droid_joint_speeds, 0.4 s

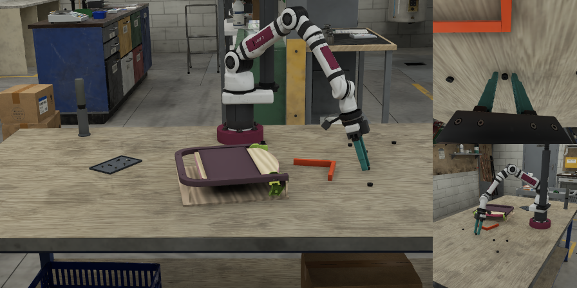R joints -45 52 90 14 26 -51, 340 391 16, 10 29 -95, -95 31 0, 30. Camera 2108 45 635, -95 -6 -29, -5 100 -3

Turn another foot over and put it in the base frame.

[0.00, 0.01, 0.00, 0.01, -0.01, -0.01, 0.62]
